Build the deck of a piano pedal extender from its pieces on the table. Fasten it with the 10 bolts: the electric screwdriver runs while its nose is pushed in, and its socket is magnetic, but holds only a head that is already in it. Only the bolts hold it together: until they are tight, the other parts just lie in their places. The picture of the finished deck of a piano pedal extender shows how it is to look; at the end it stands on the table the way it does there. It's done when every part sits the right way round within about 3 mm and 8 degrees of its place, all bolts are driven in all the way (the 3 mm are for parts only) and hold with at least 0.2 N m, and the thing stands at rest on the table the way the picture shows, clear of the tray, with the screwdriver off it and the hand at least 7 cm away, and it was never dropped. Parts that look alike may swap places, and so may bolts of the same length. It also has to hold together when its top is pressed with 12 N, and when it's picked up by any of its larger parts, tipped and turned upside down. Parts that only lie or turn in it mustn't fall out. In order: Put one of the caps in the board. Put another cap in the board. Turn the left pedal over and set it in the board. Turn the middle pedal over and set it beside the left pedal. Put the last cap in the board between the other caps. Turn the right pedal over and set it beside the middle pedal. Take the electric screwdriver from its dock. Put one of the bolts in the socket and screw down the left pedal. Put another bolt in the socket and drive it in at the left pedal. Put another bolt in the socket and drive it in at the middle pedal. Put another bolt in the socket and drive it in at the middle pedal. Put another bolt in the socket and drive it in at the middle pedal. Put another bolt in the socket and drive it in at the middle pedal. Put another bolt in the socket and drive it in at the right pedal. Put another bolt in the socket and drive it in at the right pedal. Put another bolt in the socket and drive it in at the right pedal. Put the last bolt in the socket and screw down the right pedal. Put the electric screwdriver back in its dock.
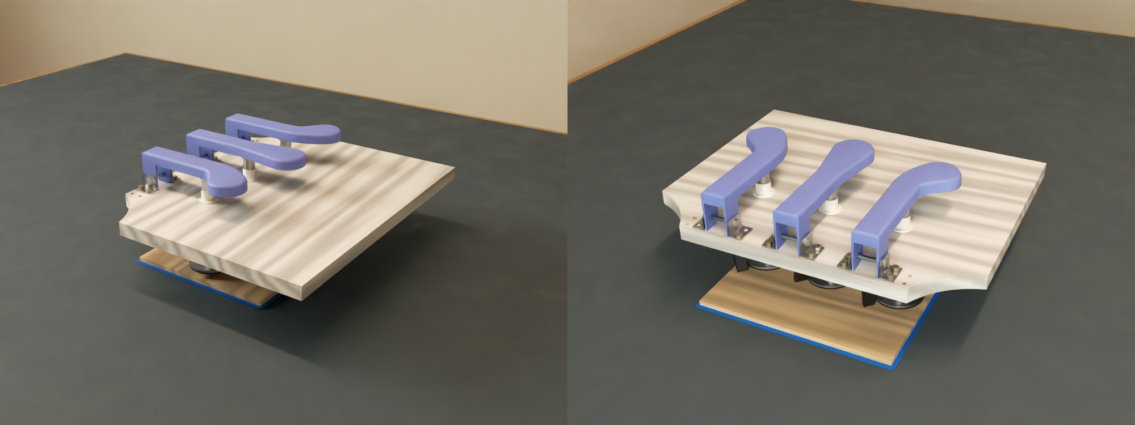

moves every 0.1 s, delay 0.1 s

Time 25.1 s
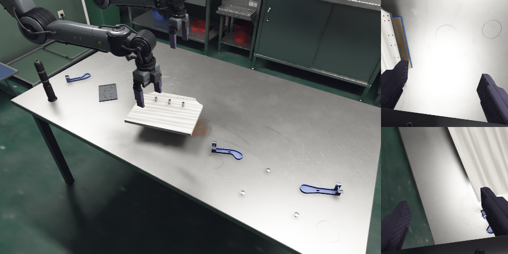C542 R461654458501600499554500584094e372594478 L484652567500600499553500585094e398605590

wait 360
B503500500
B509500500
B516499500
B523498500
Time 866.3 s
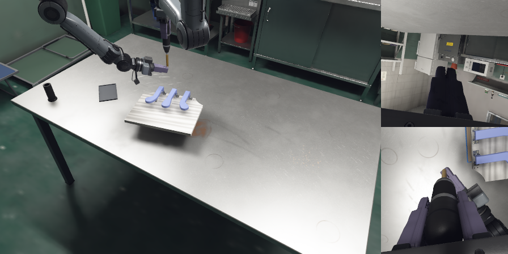C542 R469638561497600501474500403036e501598476 L469685558592531524475500597001e366596525

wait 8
R500499501
R501500501
hold
hold
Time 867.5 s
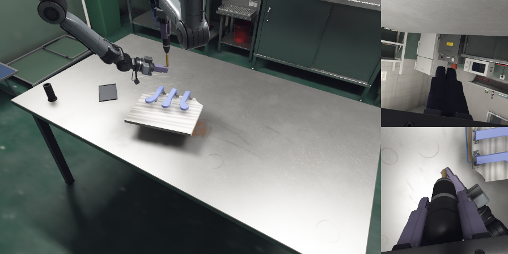C542 R470639561497600500474500403036e500598476 L469685558592531524475500597001e366596525

hold
R500500501
hold
hold
R500499500501501499500
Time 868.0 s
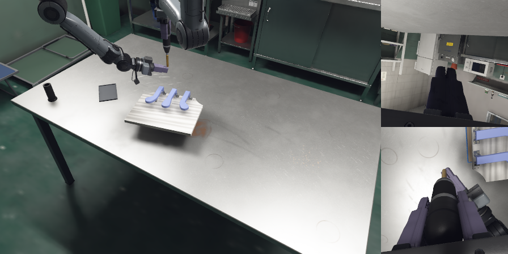C542 R470639561497600500474500403036e500598476 L469685558592531524475500597001e366596525

hold
R500500501
hold
hold
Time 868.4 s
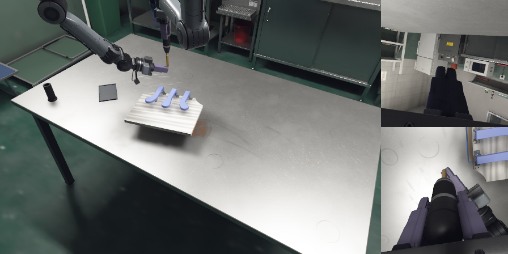C542 R469639561497600501473500404036e500598476 L470685558592531524475500597001e366596526

R501499500
hold
R501500500
hold
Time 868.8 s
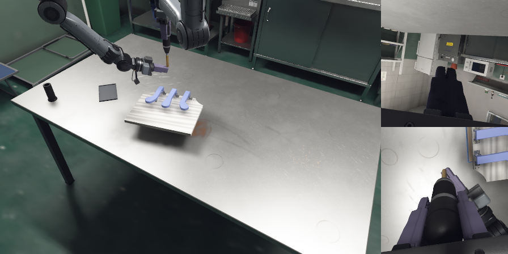C542 R469640561497600501473500404036e500598476 L469685558592531524475500597001e366596525

hold
hold
hold
hold
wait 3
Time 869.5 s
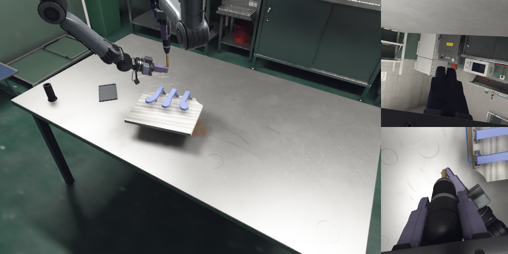C542 R469640561497600501473500404036e500598476 L469685558592531524475500597001e366596525

hold
hold
hold
hold
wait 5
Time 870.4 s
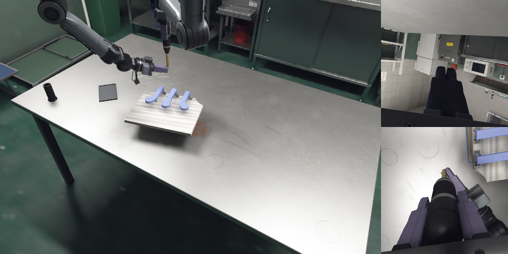C542 R469640561497600501473500404036e500598476 L469685558592531524475500597001e366596526

hold
L500500500500500499520
hold
hold
R500499501
